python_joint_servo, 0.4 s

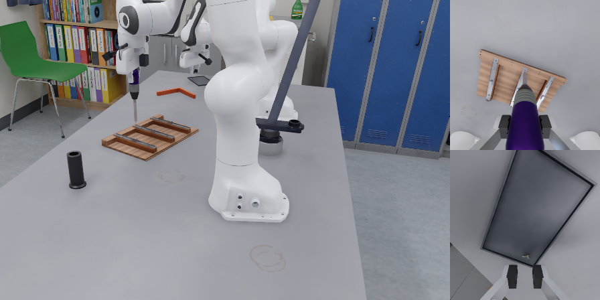R joints -47 32 3 121 -4 27 -15, 471 -756 46, 0 0 -100, 44 90 0, 18. L joints 15 13 25 122 -7 47 44, 494 -2 214, -1 0 -100, 0 -100 0, 35. Camera -71 1325 632, 15 -89 -44, -98 -19 5
right.servo_j([-0.829, 0.559, 0.057, 2.116, -0.073, 0.471, -0.264])
right.gripper.move(0.018)
left.servo_j([0.260, 0.219, 0.444, 2.134, -0.120, 0.819, 0.774])
left.gripper.move(0.035)

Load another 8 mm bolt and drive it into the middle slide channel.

right.servo_j([-0.819, 0.582, 0.047, 2.108, -0.066, 0.454, -0.235])
left.servo_j([0.263, 0.229, 0.442, 2.132, -0.126, 0.812, 0.779])
left.gripper.move(0.000)
